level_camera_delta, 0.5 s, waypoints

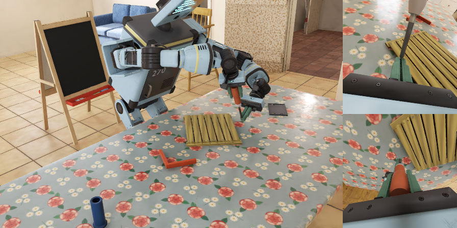R 273 590 1430, 27 91 33, -94 17 29, 34. L 324 738 1490, -56 51 -66, -76 0 64, 2. Base. Camera 810, -2 43 90, 100 4 0

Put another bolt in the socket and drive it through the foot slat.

R499497499500500500466 L499496498499500501503
